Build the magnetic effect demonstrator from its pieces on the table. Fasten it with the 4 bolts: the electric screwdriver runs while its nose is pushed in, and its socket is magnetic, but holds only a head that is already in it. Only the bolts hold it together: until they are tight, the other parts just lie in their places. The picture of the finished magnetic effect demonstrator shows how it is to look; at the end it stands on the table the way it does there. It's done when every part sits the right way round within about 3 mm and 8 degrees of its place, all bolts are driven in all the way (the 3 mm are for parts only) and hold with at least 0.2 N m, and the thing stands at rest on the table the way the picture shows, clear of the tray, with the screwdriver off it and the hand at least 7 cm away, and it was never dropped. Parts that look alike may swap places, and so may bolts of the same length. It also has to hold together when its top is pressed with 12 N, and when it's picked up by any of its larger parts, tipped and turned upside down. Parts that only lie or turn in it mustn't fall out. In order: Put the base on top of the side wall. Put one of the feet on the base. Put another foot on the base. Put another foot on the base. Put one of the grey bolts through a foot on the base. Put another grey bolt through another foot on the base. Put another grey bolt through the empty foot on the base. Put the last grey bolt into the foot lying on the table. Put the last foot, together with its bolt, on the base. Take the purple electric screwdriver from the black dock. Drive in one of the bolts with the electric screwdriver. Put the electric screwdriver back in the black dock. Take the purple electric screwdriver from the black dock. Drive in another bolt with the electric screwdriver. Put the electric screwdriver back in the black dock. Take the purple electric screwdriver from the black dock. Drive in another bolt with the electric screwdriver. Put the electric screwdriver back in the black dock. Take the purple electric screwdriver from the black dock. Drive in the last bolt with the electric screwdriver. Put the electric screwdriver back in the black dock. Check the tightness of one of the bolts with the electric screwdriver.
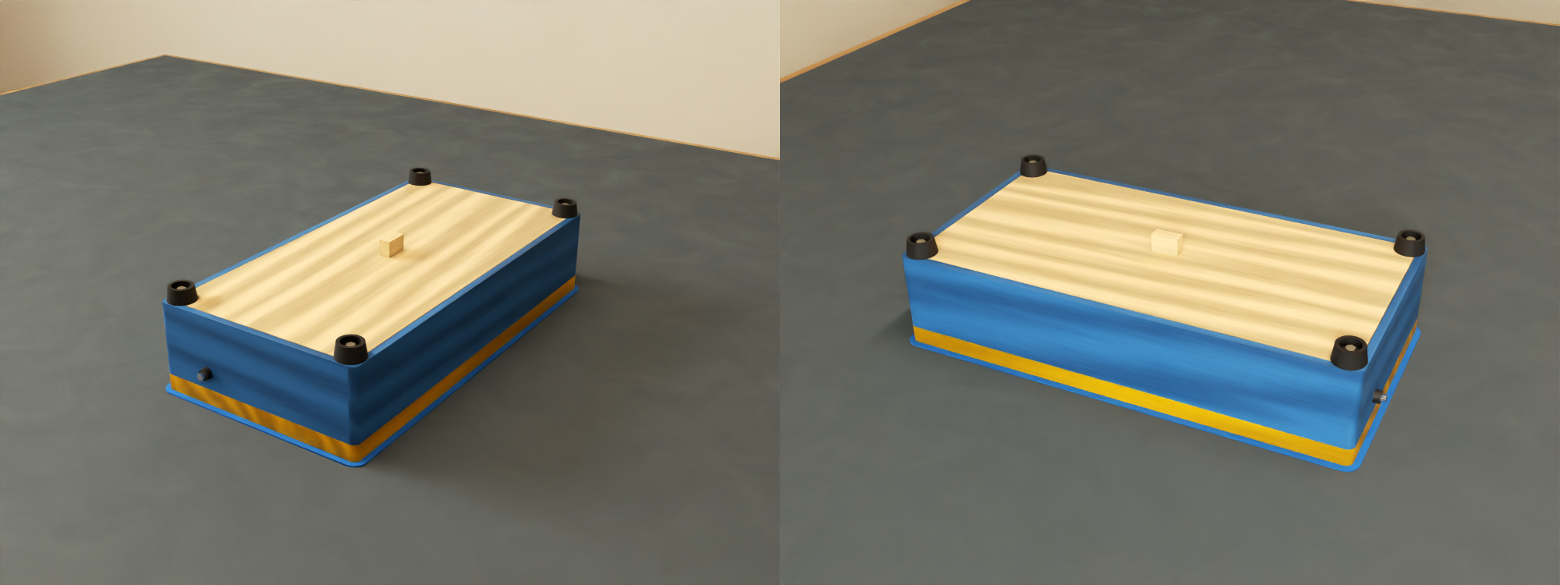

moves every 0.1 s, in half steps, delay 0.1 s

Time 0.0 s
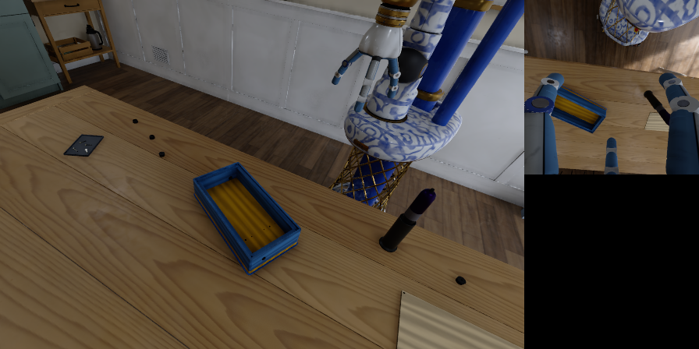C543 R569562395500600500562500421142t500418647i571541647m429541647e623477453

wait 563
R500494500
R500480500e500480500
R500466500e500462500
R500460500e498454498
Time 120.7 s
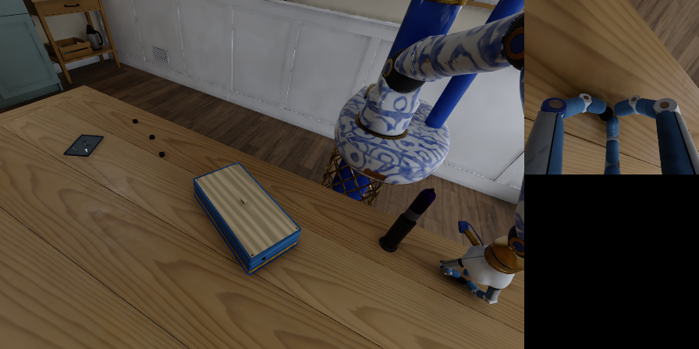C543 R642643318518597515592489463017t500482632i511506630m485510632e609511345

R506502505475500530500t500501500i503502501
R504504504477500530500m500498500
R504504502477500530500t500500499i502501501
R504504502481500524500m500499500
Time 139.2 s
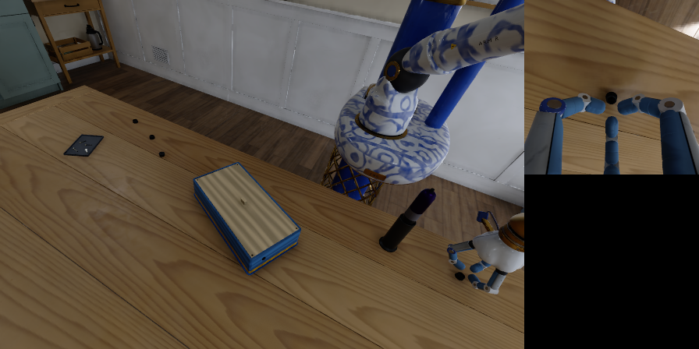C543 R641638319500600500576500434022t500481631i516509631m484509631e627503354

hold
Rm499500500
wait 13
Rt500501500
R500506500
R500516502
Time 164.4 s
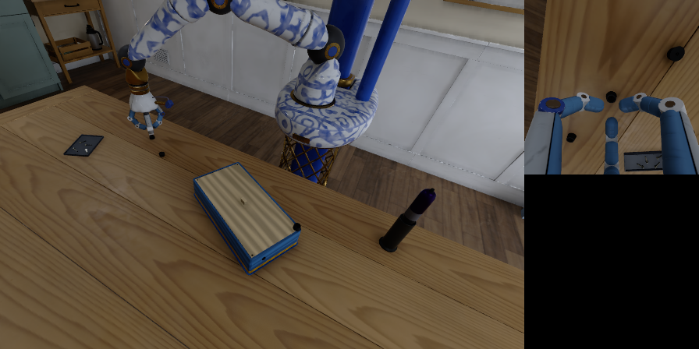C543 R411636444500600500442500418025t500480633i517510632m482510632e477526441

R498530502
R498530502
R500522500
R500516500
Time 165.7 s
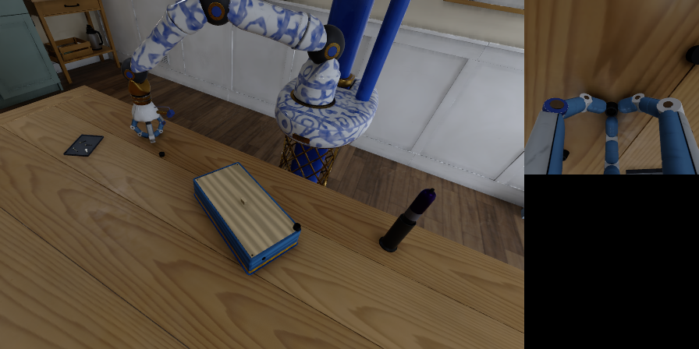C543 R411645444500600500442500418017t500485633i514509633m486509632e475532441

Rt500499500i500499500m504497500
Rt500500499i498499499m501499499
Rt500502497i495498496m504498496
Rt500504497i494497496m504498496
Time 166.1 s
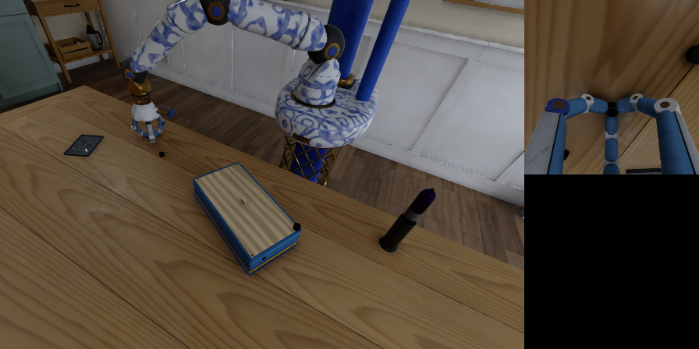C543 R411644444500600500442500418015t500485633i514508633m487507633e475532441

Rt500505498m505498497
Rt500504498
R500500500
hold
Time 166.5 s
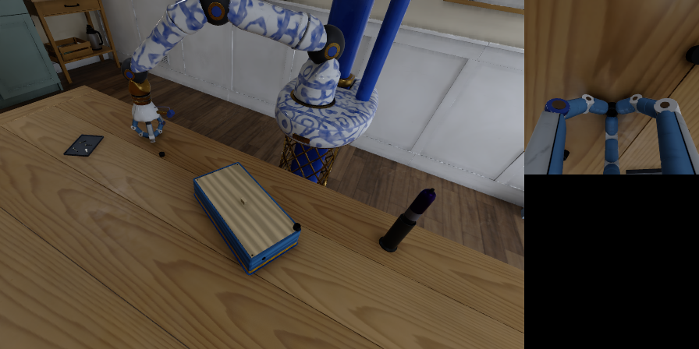C543 R411645444500600500442500418014t500486632i513508632m487508632e475532441

hold
hold
Ri495496497
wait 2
R500494500
R502478500
R511460495m504497497
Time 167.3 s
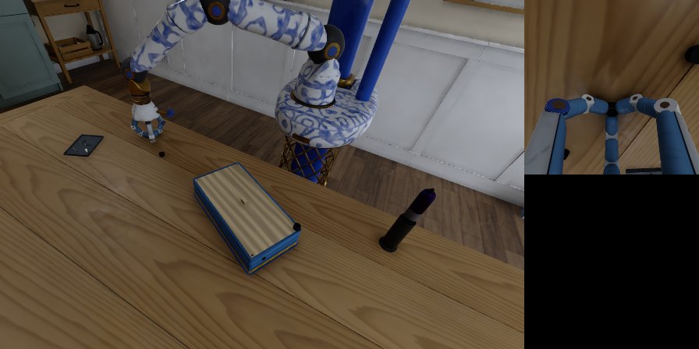C543 R411643444500600500442500418014t500486632i513508633m487508632e476530441

R526442487
R542430478
R555426470
R564432460
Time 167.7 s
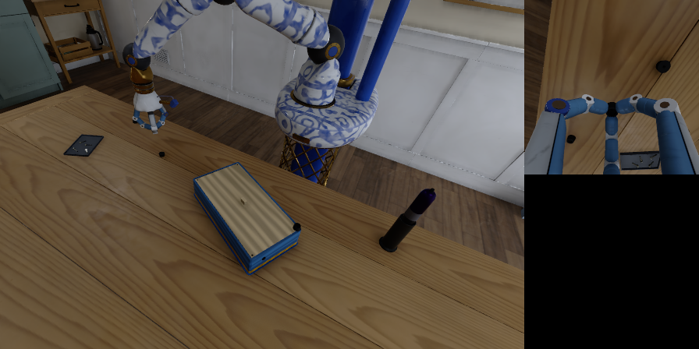C543 R419629440500600500442500418014t500486632i513507632m487507632e483515438

R573446453
R582462450
R588478449
R590488447
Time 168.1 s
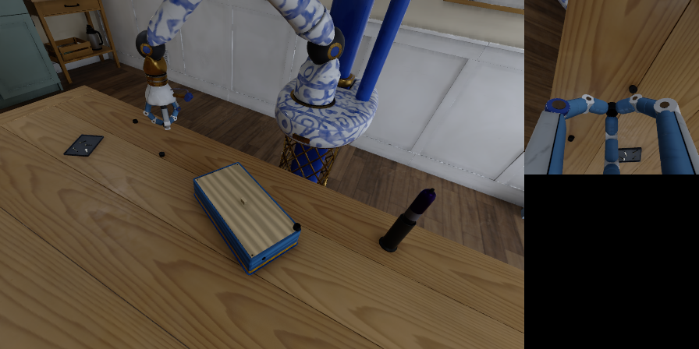C543 R435621430499600500442499418014t500486632i513507632m487507632e494500433

R590494447
R590496447
R592496449
R592496449
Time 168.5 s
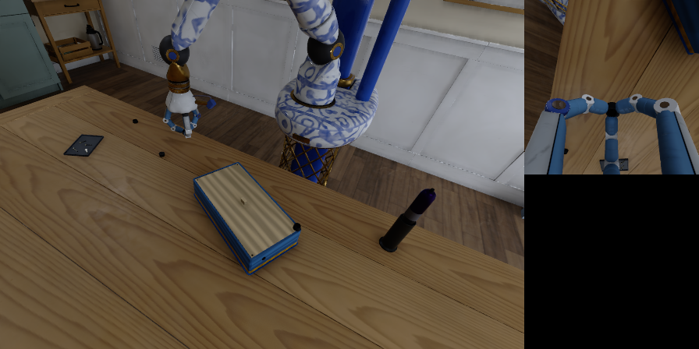C543 R455620419500600500442500418014t500486632i513507632m487507632e505492427

R594496449
R592498451
R592498449
R588500451e551484469
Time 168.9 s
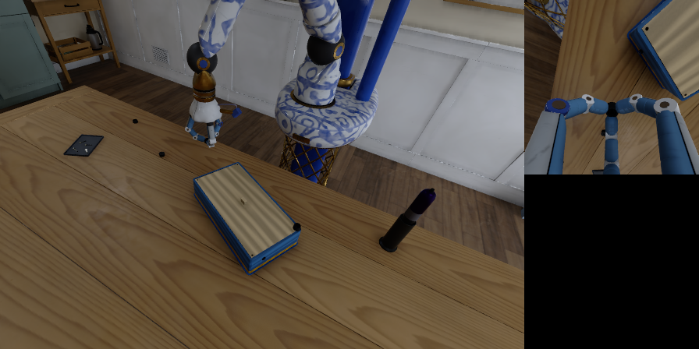C543 R474619408500600500442500418014t500486632i513507632m487507632e516487422

R583502454
R573504459
R558508468
R543510474
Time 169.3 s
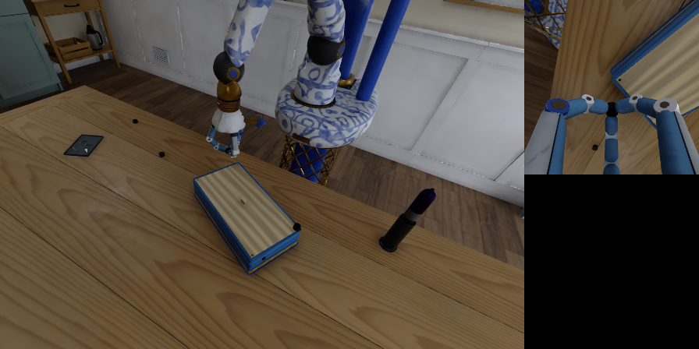C543 R490620399500600500442500418014t500486632i513507632m487507632e524485417

R530512483
R519510490
hold
R502500498
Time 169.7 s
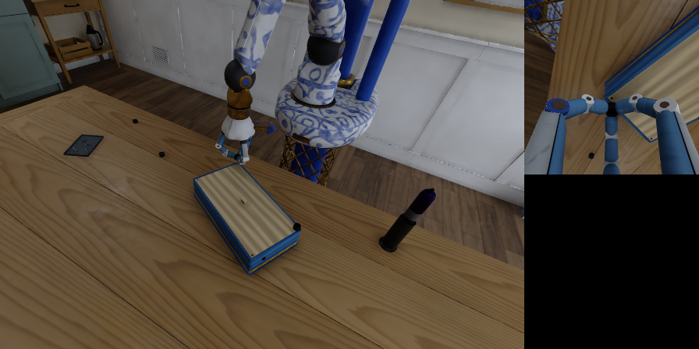C543 R494622396500600500442500418014t500486632i513507632m487507632e525486414

hold
hold
Ri495497496
hold
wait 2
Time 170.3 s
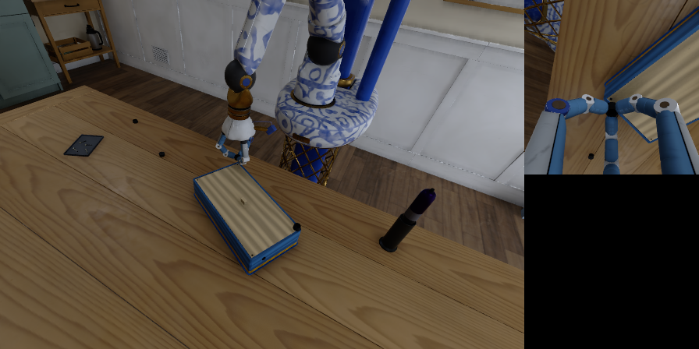C543 R494622396500600500442500418014t500486632i513507632m487507632e525486415

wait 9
R500502500
R500510502
R500520502
R500524502
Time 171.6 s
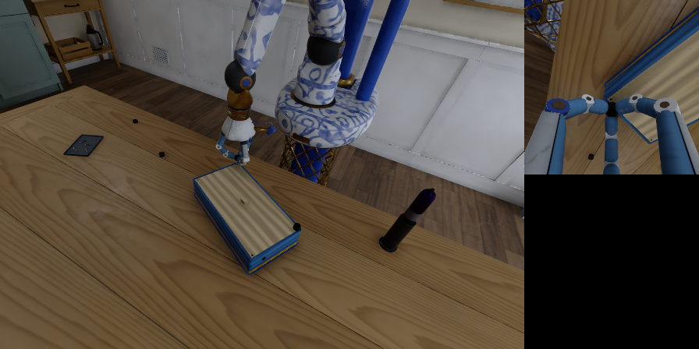C543 R494623396500600500442500418014t500486632i513507632m487507632e524487414

R502520500
R502514500
R500512500
R498508500
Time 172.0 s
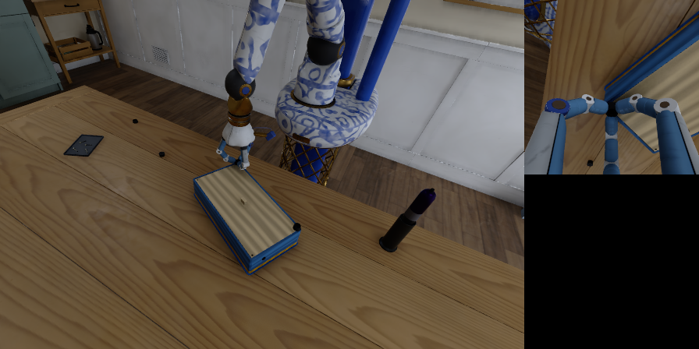C543 R494627396500600500442500418014t500486632i513507632m487507632e521490412

hold
hold
hold
hold
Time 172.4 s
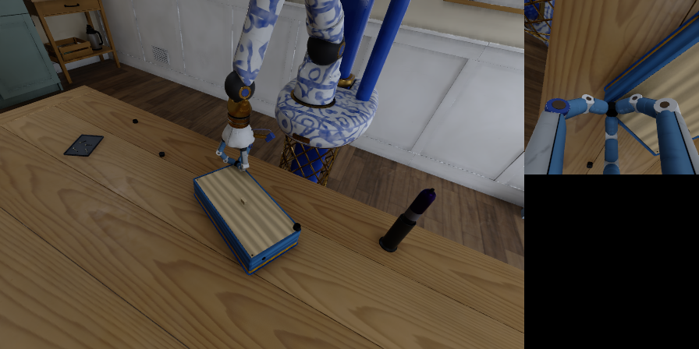C543 R494628396500600500442500418014t500486632i513507632m487507632e521490412

hold
Rt500503498i496497497
Rt500501499i498499499m502499499
Rt500499500i501500500m499500500
Ri501501500m499501500
Rt500498500i502501500m498501500
Rt500497500i502501500m498501500
Ri502501500m498501500
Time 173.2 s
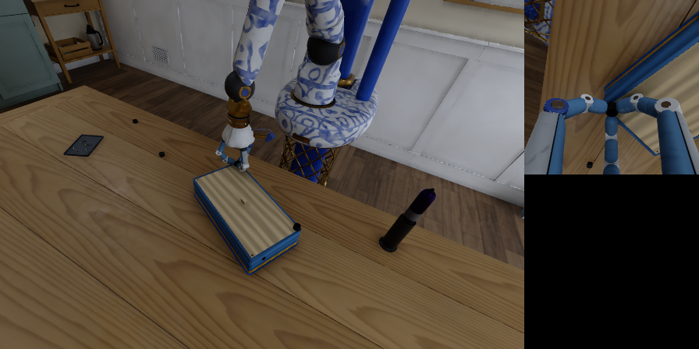C543 R494628396500600500442500418017t500484632i515508632m486508632e521490412

hold
Rt500499500i501501500m499501500
Rt500496500i503502500m497502500
hold
Ri502502500
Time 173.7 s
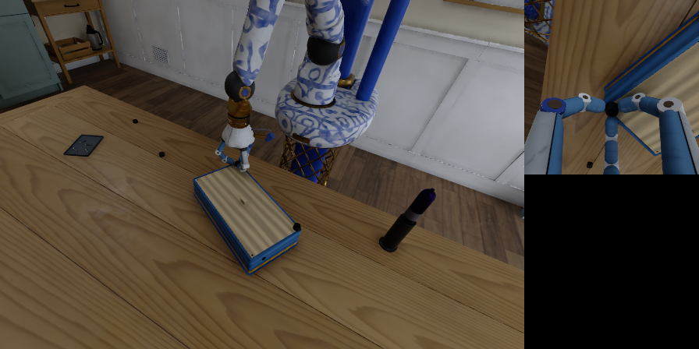C543 R494628396500600500442500418024t500480632i517509632m483509632e521490412

hold
R500494500
R500486500
R500476500
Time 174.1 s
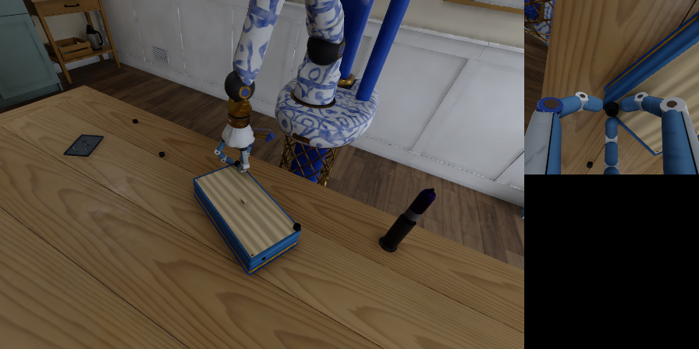C543 R494627396500600500442500418028t500478632i519511632m481510632e522489413

R500468500
R500470500
R500480500
R498490500
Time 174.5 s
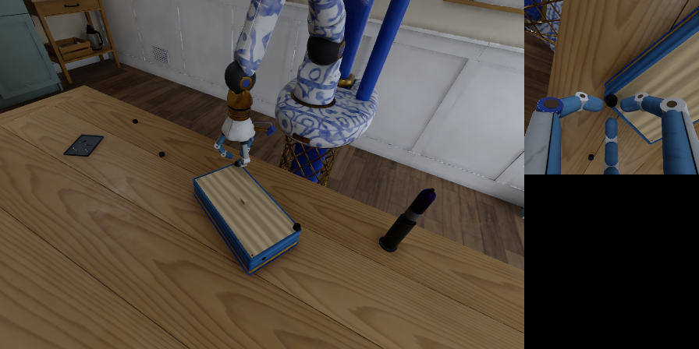C543 R494622396500600500443500418028t500478632i519511632m481510632e526486415

hold
R500498500
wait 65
Ri501500500m499501500
R492498501502498500500t500499500
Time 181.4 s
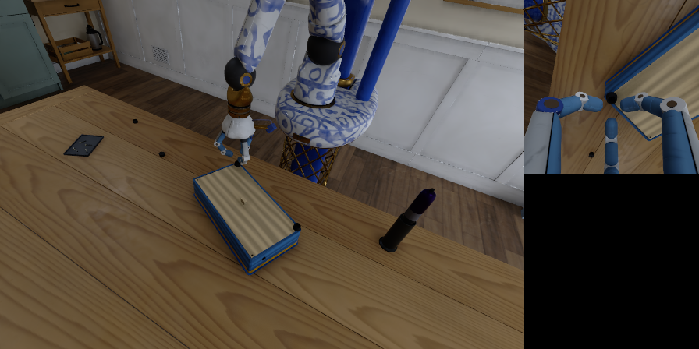C543 R494621396500600500442500418028t500478632i519511633m481510632e526485415

R479498506506494501500
R459498510512486503500
R438500514516478504500
R426500516520474504500
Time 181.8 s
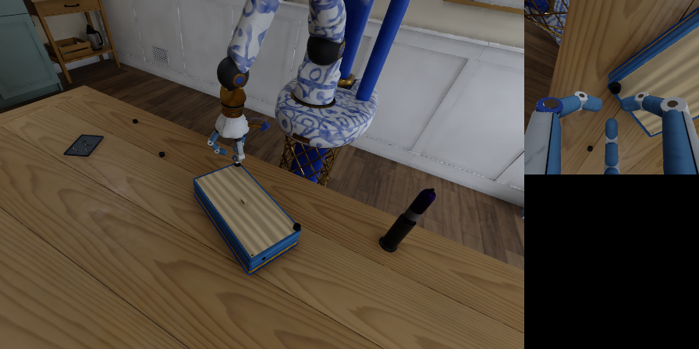C543 R486620398499600507451506413030t500477632i520511633m481511632e524488412

R418500520522472504500
R416500519524470502500
R414498517524470502500
R414498517524472502500
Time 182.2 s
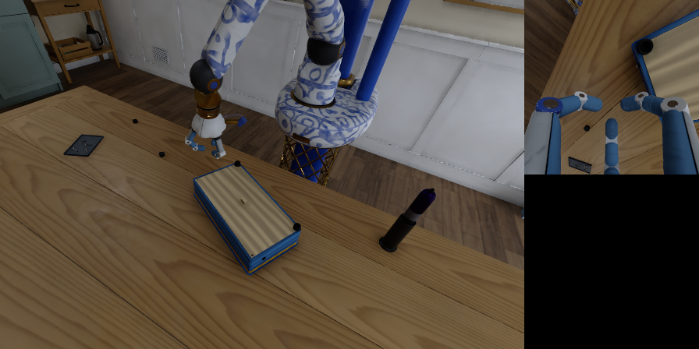C543 R468620403495597523470520407030t500477632i520511633m481511632e519495407

R416500519524472500500
R416504519524472498500
R418508518524472498500
R424512516526472497500
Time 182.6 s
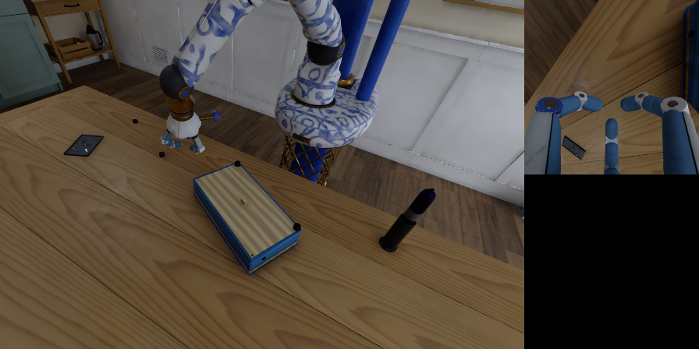C543 R450621408490592538490537408030t500477632i520511633m481511632e511505403

R430520517526474497500
R438532516525474495500
R444544514525474495500
R451552511525478495500
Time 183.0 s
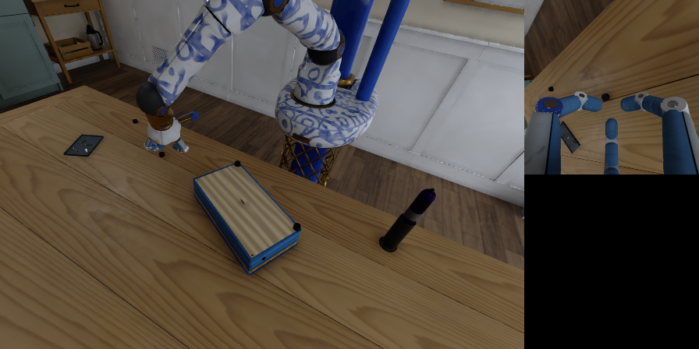C543 R436627412486584553509554416030t500477632i520511633m481511632e503520399

R459554510523480494500
R471544509517484496500
R481530506510490499500
R490516503506494501500
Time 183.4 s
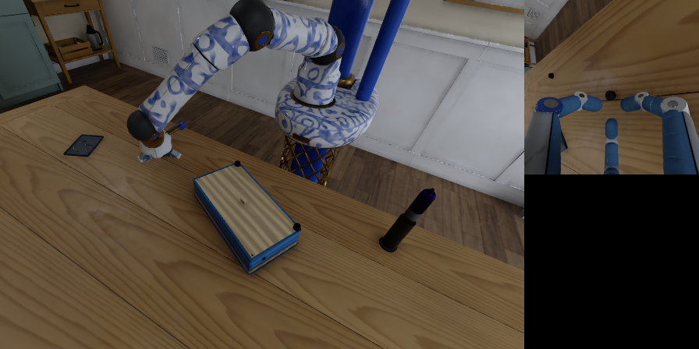C543 R429635414483577561520564425030t500477632i520511633m481511632e498534397

hold
hold
R502500500500500500500
hold
R500500500
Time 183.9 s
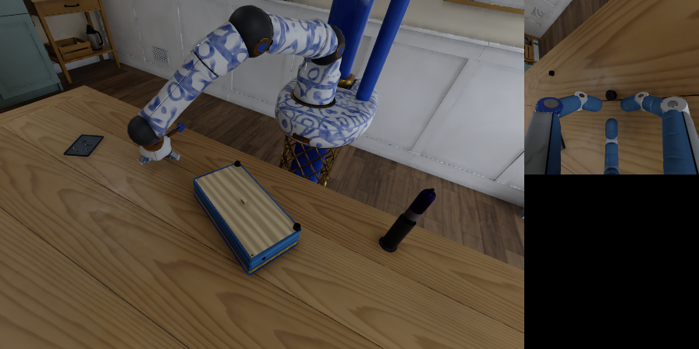C543 R429636414483576562521565427030t500477632i520511633m481511632e498536396

hold
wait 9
R499502506
R496506518
R493512527
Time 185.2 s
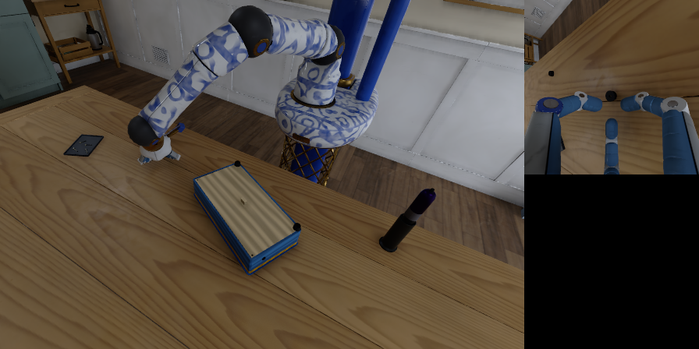C543 R428637416483576562521565427030t500477632i520511633m481511632e498536397

R491518533e494510503
R491516531
R494512521
R496510516
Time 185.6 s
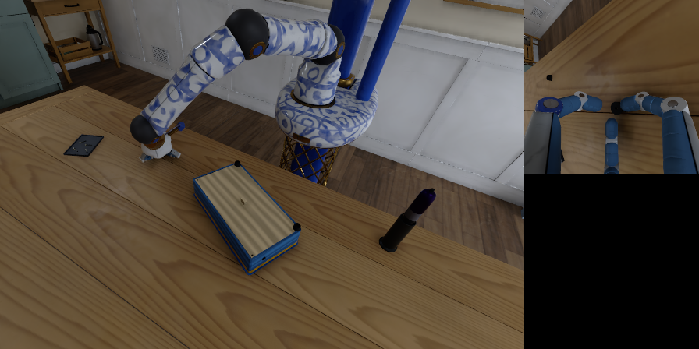C543 R427640422483576562521565427030t500477632i520511633m481511632e496537398

R497510512
R497508508t500505500i496498500m504498500
R498506500t500503499i497499499m503499499
Rt500504498i494497497m505497497
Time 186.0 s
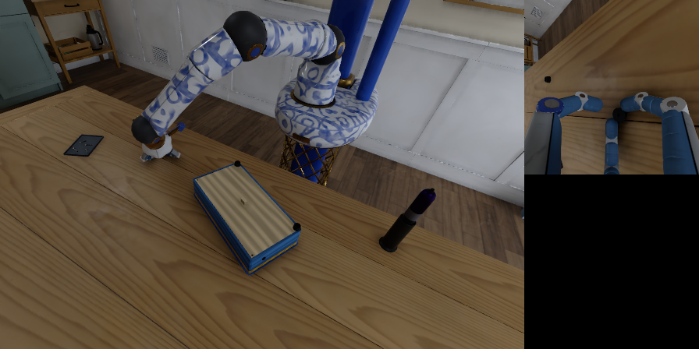C543 R426642423483576562521565427024t500480632i518510632m483510632e495539398

Rt500504498i495497497m505497497
R502498500494500497500t500503499
R500496502483500494500
R500494502471500491500
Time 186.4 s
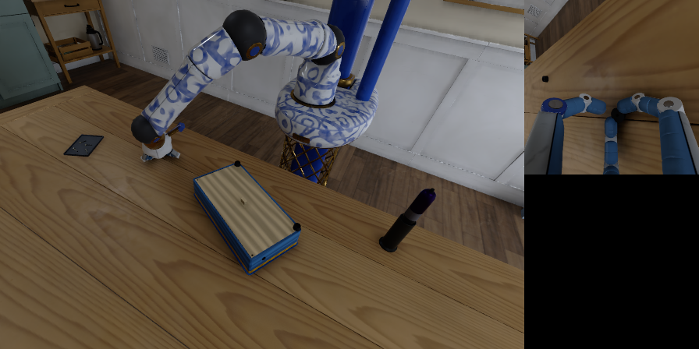C543 R426642423484580558522560423019t500483631i516508631m484508631e494536400

R500496504465500490500
R500498504465500490500
R500500504463500490500
R500502504463500488500
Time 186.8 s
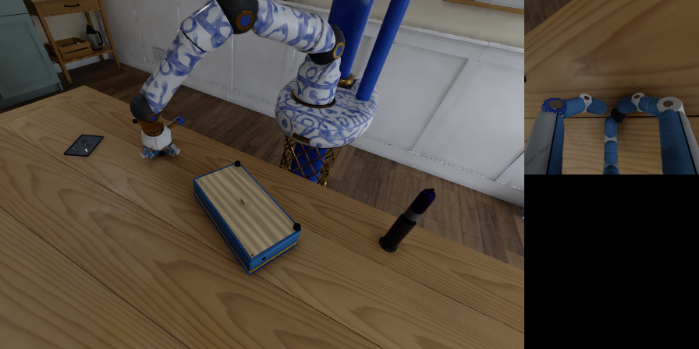C543 R426642423490593536525537411019t500483631i516508631m484508631e489525412

R499502506463500488500
R500502504463500488500
R498502504463500488500
R498502504463500488500
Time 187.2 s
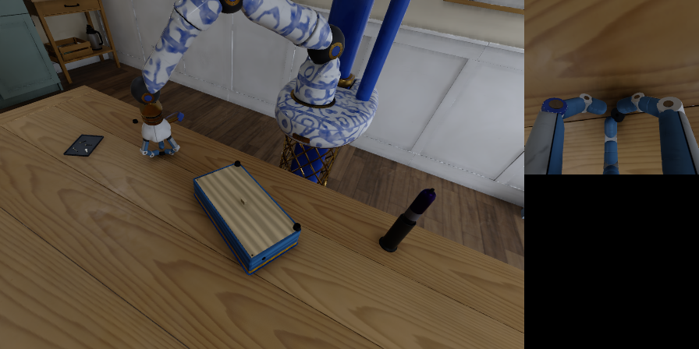C543 R427643423498599511527511404019t500483631i516507631m484508631e482521430

R498502504461500490500
R498502504467500491500
R499502506475500491500
R499504506484500494500
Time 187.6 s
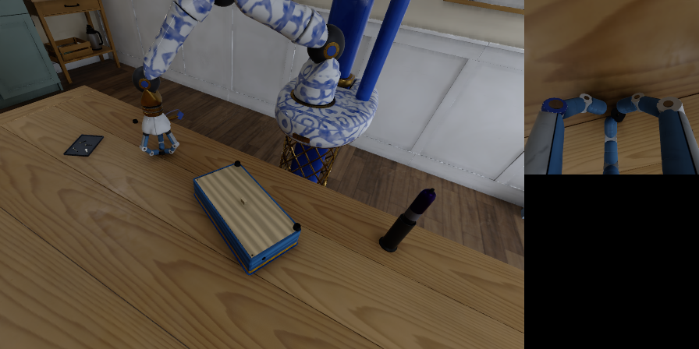C543 R426644423504599488527488405019t500483631i516507631m484508631e478522446

R499504508496502500500
R497504508506502503500
R499502508512500503500
R499502508516500504500
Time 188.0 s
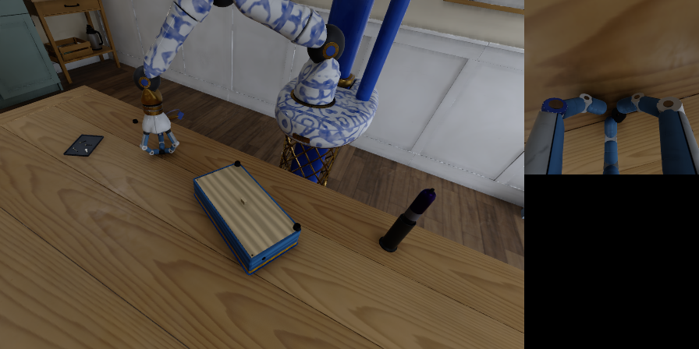C543 R426644424503599490527489404019t500483631i516508631m484508631e478522446

R497502508519500506500
R497500506516500506500m501500500
R497500506508500503500t500498501i502501501m498501501
R497500506t500493502i507504503m493504503
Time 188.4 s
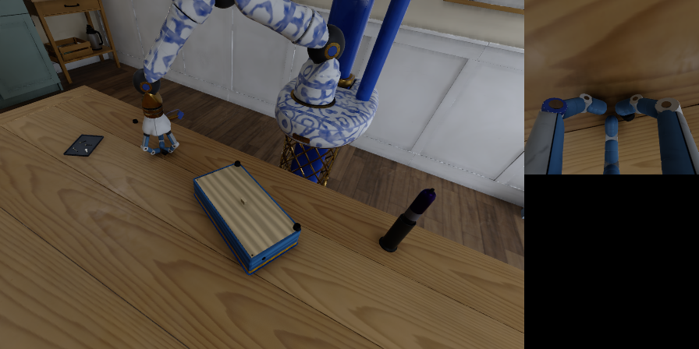C543 R425645426500600500527500404015t500483631i513507630m487507630e479521440

R497500506t500491502i509506503m491506503
R500494504i508505502
R500486498
R503480488
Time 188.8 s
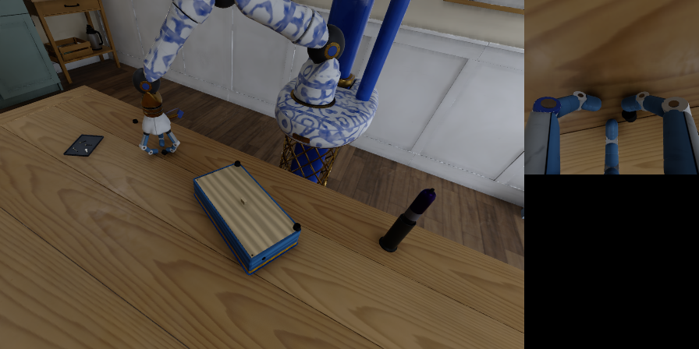C543 R425643427500600500527500404035t500475633i522513633m479513633e479521440

R506478479
R506482477
R506488479
R504492484
